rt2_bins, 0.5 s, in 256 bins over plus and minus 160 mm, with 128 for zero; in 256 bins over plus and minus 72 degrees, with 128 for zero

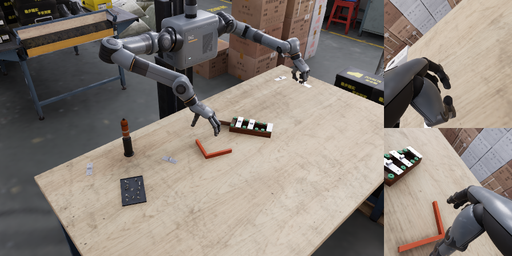R 496 -288 134, 0 0 -100, 87 50 0, 96, tips 17 -13 122, 29 106 123, 6 107 125, -18 107 121. L 454 491 74, 0 -1 -100, -100 1 0, 4, tips 17 -32 107, 25 -61 108, 6 -44 74, -13 -40 66. Base. Camera 1363 -1083 991, -62 51 -59, 64 77 -1

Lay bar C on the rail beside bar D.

0 128 128 128 128 128 128 0 128 128 128 128 128 128 128 128 128 128 128 128 111 212 125 129 128 145 244 128 128 128 128 128 128 128 128 128 128 128 128 128 128 128
